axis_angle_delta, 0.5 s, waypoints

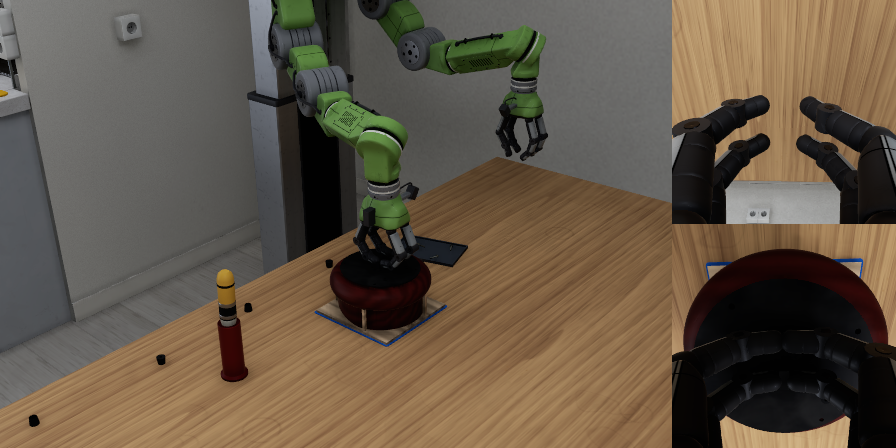R 502 -385 93, -1 4 -100, 100 1 -1, 0, tips 18 -7 127, 18 6 126, -18 10 128, -18 -10 129. L 425 191 131, 0 0 -100, -100 0 0, 24, tips 18 20 146, 18 -20 147, -18 -20 147, -18 19 146. Base. Camera 1468 -1479 883, -64 64 -43, 72 69 -4

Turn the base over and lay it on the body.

right position: 0.1 -0.1 -0.4; thumb: 0.0 0.0 -0.1; index: 0.0 -0.1 0.0; middle: 0.0 -0.4 -0.2; ring: 0.0 0.5 -0.3
left position: 0.0 0.0 0.0; gripper: 2.4; thumb: 0.0 0.0 0.0; index: 0.0 0.1 0.0; middle: 0.0 0.0 0.0; ring: 0.0 0.0 0.0
base: 0.0 0.0 0.0
